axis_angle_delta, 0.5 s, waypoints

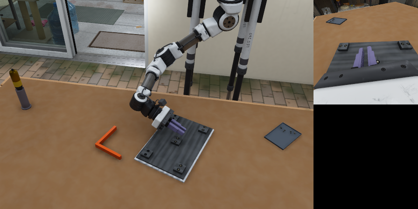R 781 -141 826, 26 89 -37, 96 -23 14, 12. Base. Camera 1622 -109 1671, -76 -13 -64, -17 98 1

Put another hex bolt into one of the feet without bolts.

position: -3.6 10.9 1.2; rotation: -0.85 -0.39 0.34 32.6
base: 0.0 0.0 0.0
